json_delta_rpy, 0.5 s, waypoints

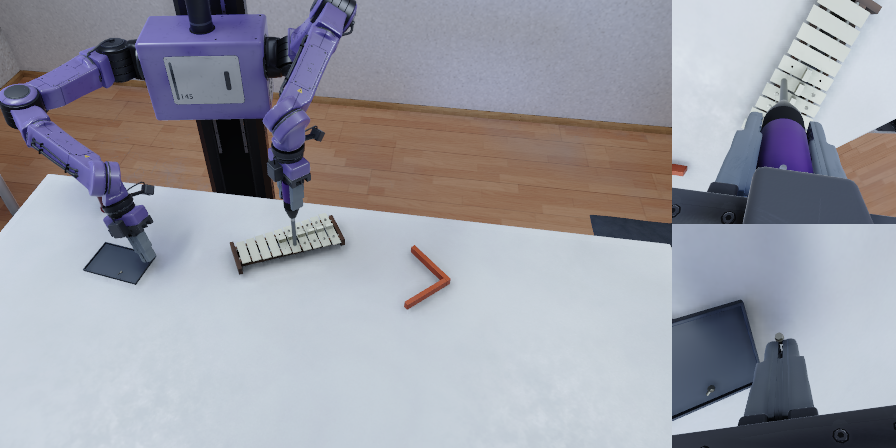R 596 -104 50, 31 31 -90, 24 89 38, 2. L 558 248 192, 1 -3 -100, -82 -58 0, 37. Base. Camera 1466 340 1040, -70 1 -72, 2 100 -1

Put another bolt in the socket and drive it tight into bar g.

{"right": {"position": {"x": -17.7, "y": 148.1, "z": 13.1}, "rotation": {"roll": 18.3, "pitch": 34.6, "yaw": -29.3}, "grip": 0.00}, "left": {"position": {"x": 1.4, "y": -3.5, "z": 0.4}, "rotation": {"roll": 0.3, "pitch": -0.3, "yaw": 0.0}, "grip": 0.31}}
